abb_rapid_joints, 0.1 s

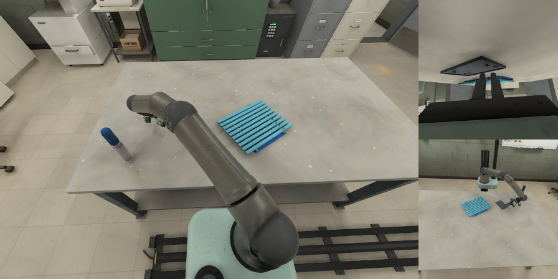R joints -36 70 14 51 -49 104 -37, 562 283 38, 1 -82 -58, 100 2 0, 10. Torso joints 430. Base. Camera 4 149 671, 57 -1 -82, -2 -100 0
MoveAbsJ [-36.2,70.1,13.5,51.3,-49.4,103.5,-37.3], vmax, fine, tool0;
g_MoveTo 9.9;
Set_torso [430.4];
Set_base [0.0,0.0,0.0];

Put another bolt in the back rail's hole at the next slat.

MoveAbsJ [-36.1,70.8,13.3,52.2,-49.5,102.0,-36.6], vmax, fine, tool0;
